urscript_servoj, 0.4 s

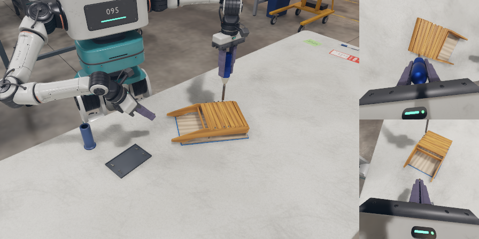R joints 54 37 -64 107 -96 65 -32, 425 2 121, 0 64 -77, 100 0 0, 2. L joints 91 67 -82 108 -87 98 -135, 429 344 215, 1 0 -100, 9 -100 0, 37. Torso joints 359. Base. Camera 1227 -339 809, -67 39 -63, 51 86 0
servoj([0.9453, 0.6446, -1.1196, 1.8611, -1.6812, 1.1382, -0.5568]) # right
rq_move(252) # right
servoj([1.5897, 1.1776, -1.4297, 1.8763, -1.5259, 1.7119, -2.3489]) # left
rq_move(181) # left
set_torso([0.359])
set_base([0.000, 0.000, 0.0000])

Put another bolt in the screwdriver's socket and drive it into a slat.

servoj([0.9448, 0.6451, -1.1194, 1.8609, -1.6808, 1.1378, -0.5577]) # right
rq_move(255) # right
servoj([1.5989, 1.1552, -1.3890, 1.8601, -1.4479, 1.7076, -2.3725]) # left
rq_move(201) # left
set_base([0.000, 0.000, -0.0005])
